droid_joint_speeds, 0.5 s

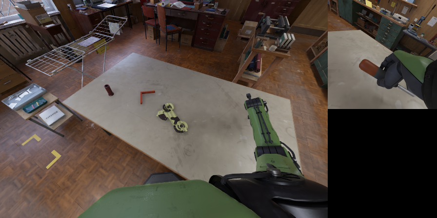R joints 18 44 64 -80 97, 455 -639 847, 17 -12 -98, -29 -95 7, 29, tips 14 28 124, 24 72 125, 6 72 125, -10 43 55. Torso joints 735. Base. Head -5 54. Camera 124 -8 1481, 59 -5 -81, -9 -100 0

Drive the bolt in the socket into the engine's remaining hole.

[-0.18, 0.13, 0.21, 0.52, 0.31, 0.85, 0.000, 0.000, 0.000, 0.000, 0.000, 0.000, 0.000, 0.000, 0.000, 0.000, 0.000, 0.000, 0.000, 0.000, 0.000, 0.000, 0.00, 0.00]
